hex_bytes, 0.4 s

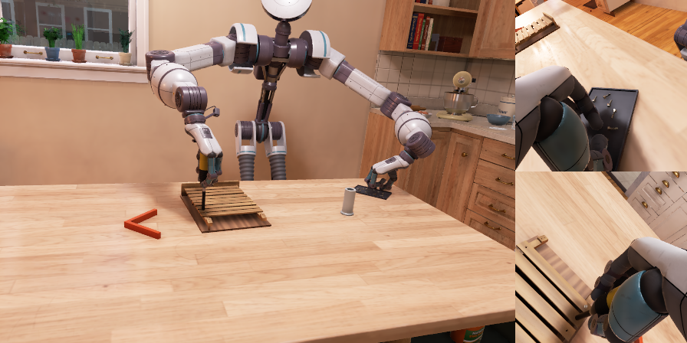R -135 398 1204, -11 99 5, 59 11 -80, 20, tips 22 38 153, 34 78 155, 9 80 154. L 547 525 1606, -3 99 17, 99 0 13, 0, tips 24 -43 134, 27 -73 135, 8 -54 93. Base. Camera 539, 2 29 96, 100 -8 0

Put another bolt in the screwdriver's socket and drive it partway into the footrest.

800800800800800800F4480080080080080080080080080080A8308057FF7FA81DFFF800800800800800800800800800800800800
